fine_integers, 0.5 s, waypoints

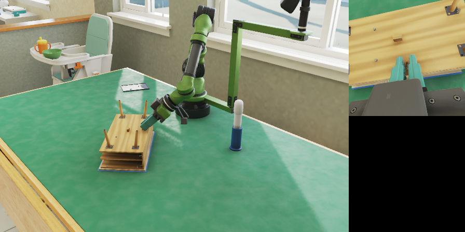R 379 128 97, 51 -50 -70, -70 -72 0, 11. Camera 1105 1139 717, -59 -68 -42, -76 66 0
37946,12823,9715,24580,-9954,10350,1098

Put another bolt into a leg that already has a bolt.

37353,13362,9462,20446,-8345,15338,1098
